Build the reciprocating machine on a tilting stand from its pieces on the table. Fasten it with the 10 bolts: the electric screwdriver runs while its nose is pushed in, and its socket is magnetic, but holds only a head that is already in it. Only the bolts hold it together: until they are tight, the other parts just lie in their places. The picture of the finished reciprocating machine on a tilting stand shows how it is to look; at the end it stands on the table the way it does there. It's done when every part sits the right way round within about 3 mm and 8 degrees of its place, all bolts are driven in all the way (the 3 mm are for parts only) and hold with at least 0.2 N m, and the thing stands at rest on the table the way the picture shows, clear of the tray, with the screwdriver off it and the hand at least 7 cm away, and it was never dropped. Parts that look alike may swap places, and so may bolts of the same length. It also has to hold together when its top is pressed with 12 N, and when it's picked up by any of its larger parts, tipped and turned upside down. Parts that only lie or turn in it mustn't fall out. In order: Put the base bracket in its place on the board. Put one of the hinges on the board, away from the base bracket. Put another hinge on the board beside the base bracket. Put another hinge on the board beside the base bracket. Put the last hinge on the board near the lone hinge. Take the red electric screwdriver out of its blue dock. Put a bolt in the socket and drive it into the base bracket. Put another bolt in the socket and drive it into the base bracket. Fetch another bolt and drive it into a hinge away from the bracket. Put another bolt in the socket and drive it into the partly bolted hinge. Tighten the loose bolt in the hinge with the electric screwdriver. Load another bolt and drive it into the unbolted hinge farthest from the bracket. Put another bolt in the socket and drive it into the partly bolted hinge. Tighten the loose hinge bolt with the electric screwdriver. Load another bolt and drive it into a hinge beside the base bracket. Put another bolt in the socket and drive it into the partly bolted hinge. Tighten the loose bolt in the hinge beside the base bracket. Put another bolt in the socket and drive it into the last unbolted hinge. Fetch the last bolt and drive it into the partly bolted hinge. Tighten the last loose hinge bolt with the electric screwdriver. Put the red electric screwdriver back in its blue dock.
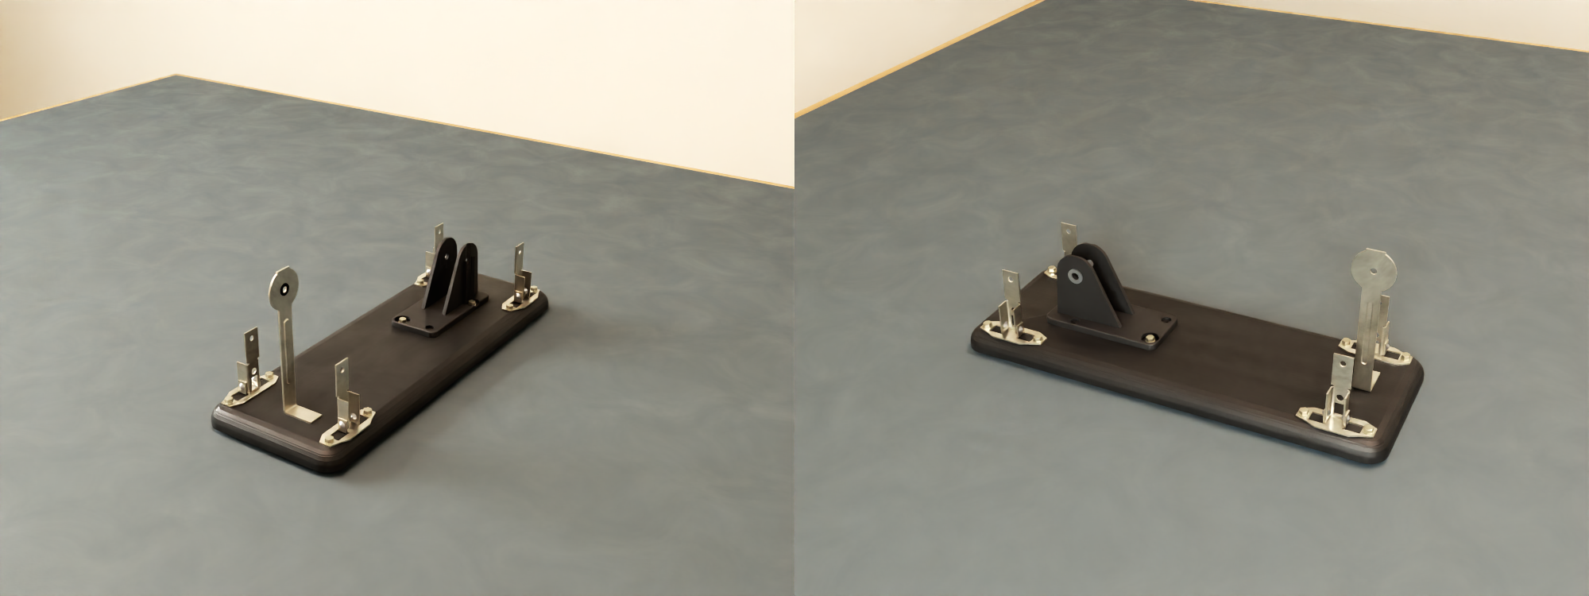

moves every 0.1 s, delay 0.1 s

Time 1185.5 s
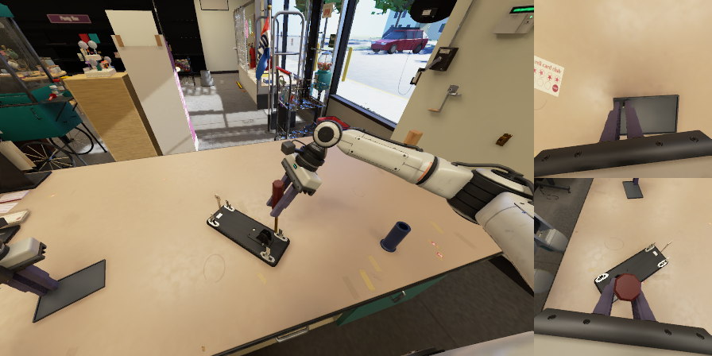C539 R505605339451586487477502597030e599554306 L348641295499600493578505563011e377570228 E486540

hold
L501501499500499500500
L500501500500499500503
R501500500 L500501500500500500503
L500501500500500500503
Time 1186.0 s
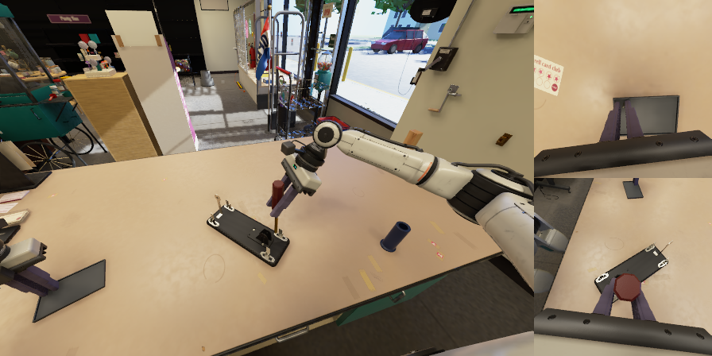C539 R505606339451586487477502597030e598554306 L348641295499600494577505563011e377570228 E486540

L500501500500500500503
L500501500500500500489
hold
hold
R499499501
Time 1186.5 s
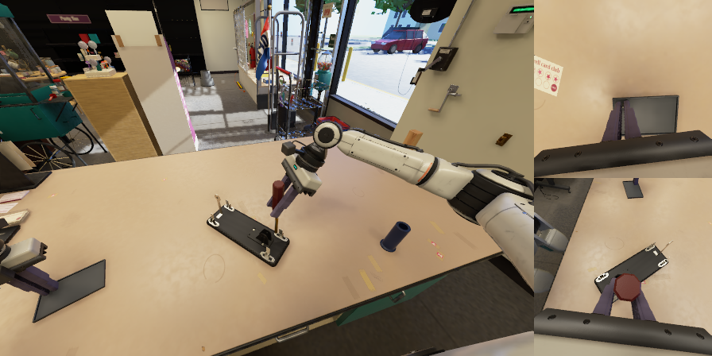C539 R505606339451586487477502597030e599555306 L348641295499600494577505563006e377570228 E486540

hold
R500500500
L500501499
R500501500 L502500496
R500501500 L505500493
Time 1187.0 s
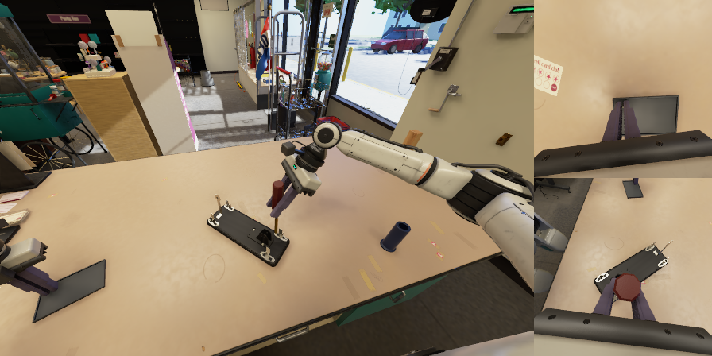C539 R505606339451586487477502597030e598555306 L348641295499600494577505563006e377570228 E486540

R500501499 L507499492
R500501500 L507499493500500500515
L504499496500500499505
hold
L500500500500500500500
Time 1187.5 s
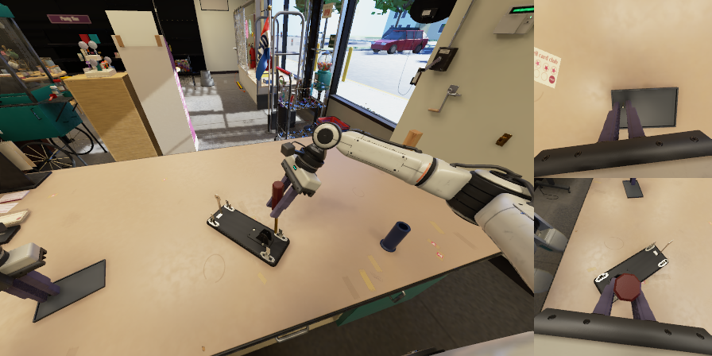C539 R505606340451586487477502597030e598555306 L351641292499600494577505563021e376570223 E486540

hold
L499500500
hold
hold
hold
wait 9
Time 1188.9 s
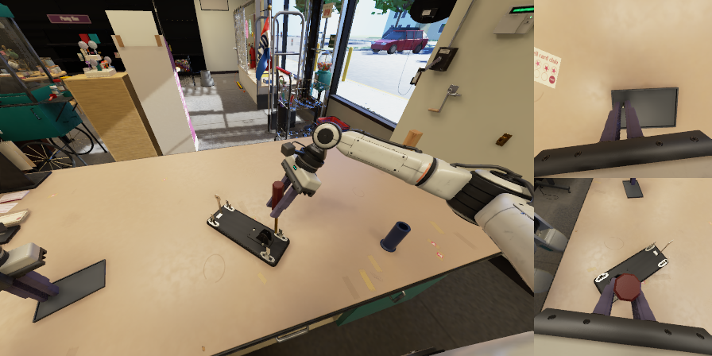C539 R505606340451586487477502597030e598555306 L351641292499600494577505563011e375570223 E486540

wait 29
L500498500500502500503
R500502499 L500492500500509500500
R500503499 L500489500500518500500
R500504499 L500493501500529500500
R499504500 L499497502500537501495
R499505500 L498499502500540501500
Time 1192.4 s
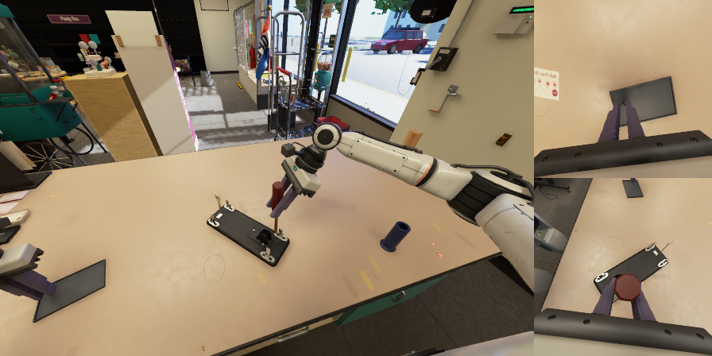C539 R505607339451586487477501597030e599555306 L351638292497600494589505546014e374568223 E486540

R500505499 L499499502500541500500
L499499502500542500500
L499499502501542500500
L499499502501541501500
L499500502500541501500
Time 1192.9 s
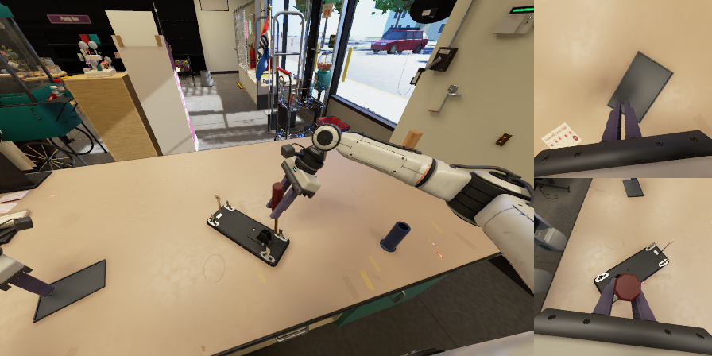C539 R505607339451586487477502597030e599555306 L348637294493600499592506462007e373565223 E486540

R500503499 L500500501500541501500
L500499502500541501500
L499499502500541501500
L498499502500541502500
R500504500 L499499501499541502500
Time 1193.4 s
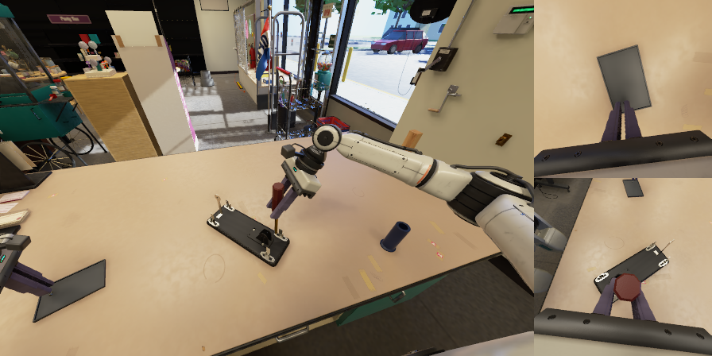C539 R505607339451586487477501597030e599555306 L347636296492600505544508411007e373563222 E486540

L499498502499541502500
L499498502500541501500e500501501
R499503499 L499499501499541501500
R499503499 L499500501499539502500
L499499502500536502500
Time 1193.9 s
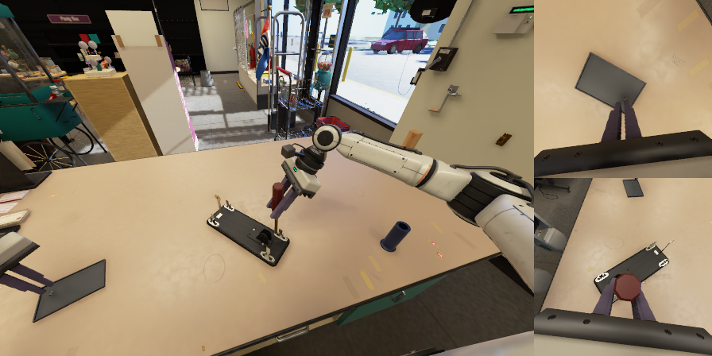C539 R505607339451586487477502597030e599555306 L348635299496599510459507409007e372562222 E486540

L500499501500530501500
L500499501500524501500
L500499501499517501500
L500500501499511501500
L500500501500505500500
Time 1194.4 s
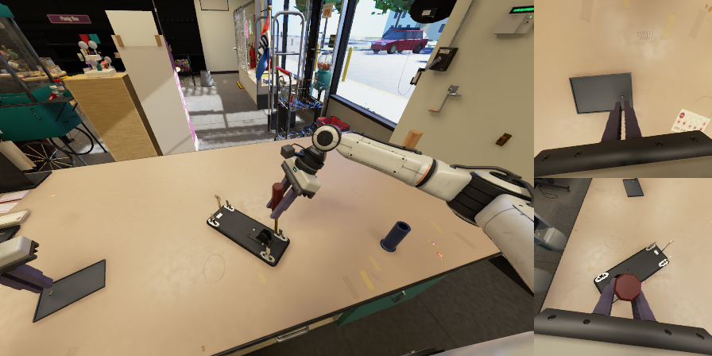C539 R505608339451586487477501597030e599555306 L349635300499599511419505442007e372561223 E486540

hold
L500500500500500500500
hold
hold
hold
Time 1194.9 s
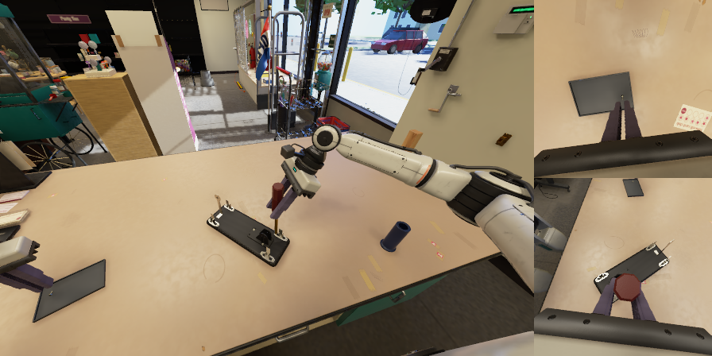C539 R505608339451586487477501597030e599555306 L349635300499599511416505446007e372561223 E486540

hold
hold
R500501500
R500499500
R500499500
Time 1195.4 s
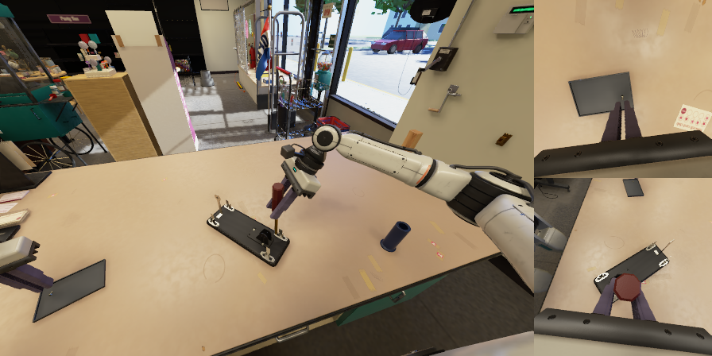C539 R505608339451586487477501597030e599555306 L349635300499599511416505446007e372561223 E486540

R500499500
hold
hold
hold
hold
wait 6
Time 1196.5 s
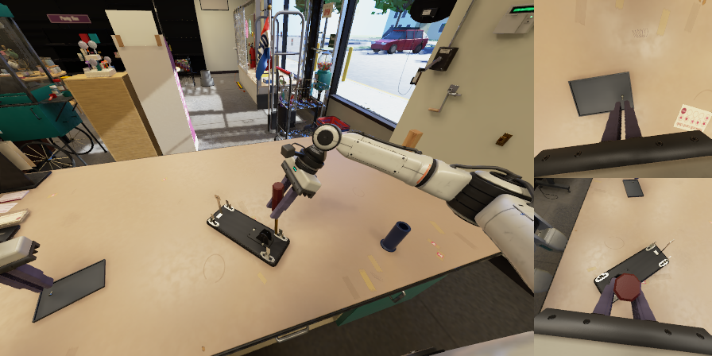C539 R505607339451586487477502597030e599555305 L349635300499599511416505446007e372561222 E486540

hold
hold
hold
hold
hold
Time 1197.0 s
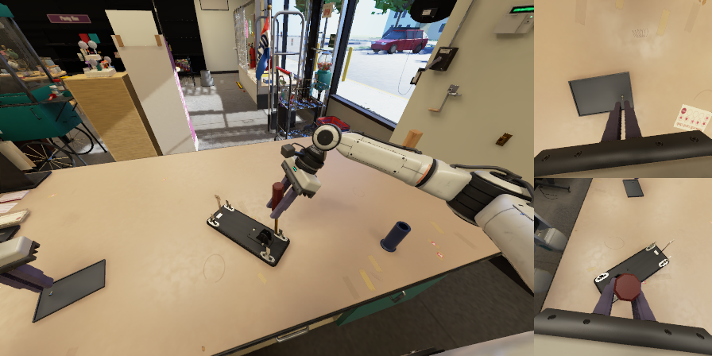C539 R505607339451586487477502597030e599555305 L349635300499599511416505446007e372561222 E486540

hold
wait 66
L500504500500502500500
L500508499500505500500
R500498499 L501510499500506500500
R500496499 L501509499500505500500
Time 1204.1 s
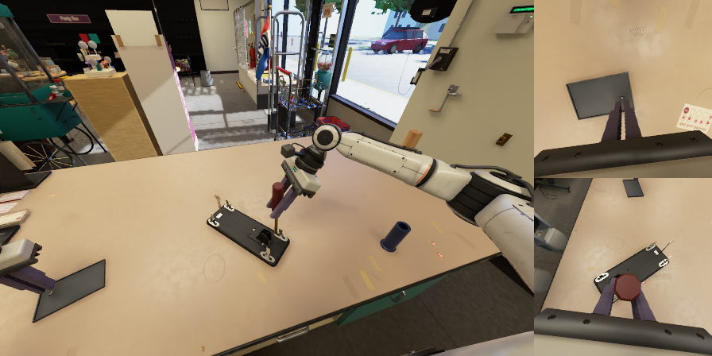C539 R505607339451586487477502597030e599555305 L349637300500599511414505450007e372561222 E486540

R500495500 L500507500500504500500
R499494500 L500505500
R500495500 L500504500
R500495500 L500503500
R501496500 L500502500
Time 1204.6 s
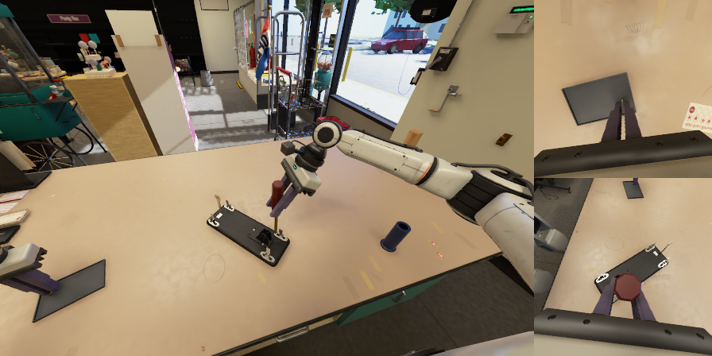C539 R504605339451586487477502597030e598555306 L350640300500599511411505454007e373562223 E486540

R500497500 L500503500
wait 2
L500502500500500500503
L500502500500500500503
L500502500500500500492
hold
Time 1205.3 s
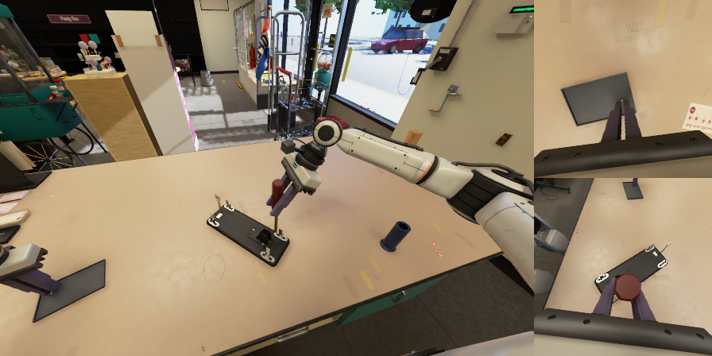C539 R504605339451586487477502597030e598554306 L349641300500599511411505454007e373563223 E486540

hold
hold
hold
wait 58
R500494500 L502495500
R500483500 L504483500501499499500
